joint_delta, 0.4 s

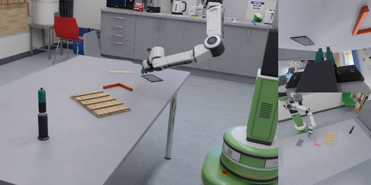R joints -112 55 120 95 -99 -45 -112, 677 153 107, 50 -53 -68, 65 75 -10, 14. Torso joints 541. Base. Camera 59 2062 682, 30 -89 -34, -94 -34 7

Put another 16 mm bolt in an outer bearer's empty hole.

R467443579548527531573501 T499
